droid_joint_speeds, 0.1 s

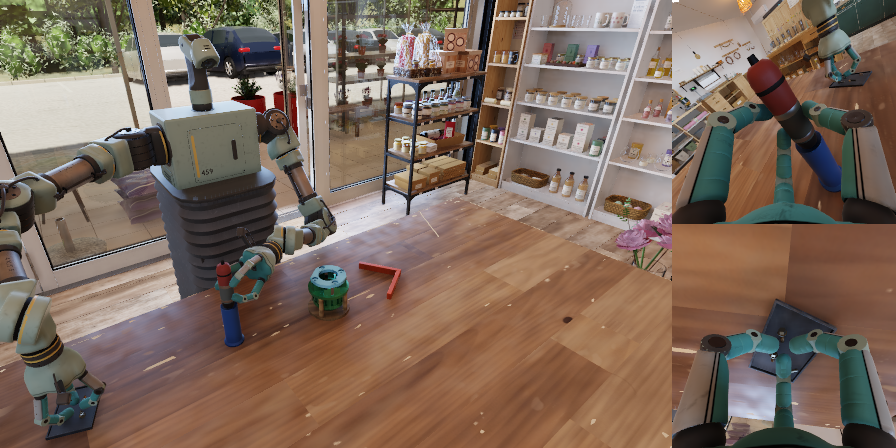R joints 89 57 -115 65 -97 79 -84, 522 -503 782, -1 7 -100, -41 -91 -6, 14, tips 0 -15 133, 13 8 132, -13 7 132. L joints 31 12 -52 104 -152 27 -98, 513 -160 915, 50 -87 -1, -87 -50 0, 32, tips 0 30 146, 19 -11 145, -18 -10 144. Torso joints 316. Base. Camera 1256 -400 1460, -72 52 -46, 59 81 -1

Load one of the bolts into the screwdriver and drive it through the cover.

[-0.05, -0.01, 0.01, -0.03, 0.02, -0.04, 0.00, 0.90, 0.000, 0.000, 0.000, 0.000, 0.000, 0.000, 0.000, 0.000, 0.000, 0.00, 0.00, 0.00, 0.00, 0.00, 0.00, 0.00, 0.88, 0.000, 0.000, 0.000, 0.000, 0.000, 0.000, 0.000, 0.000, 0.000, 0.000, 0.000, 0.000, 0.00]
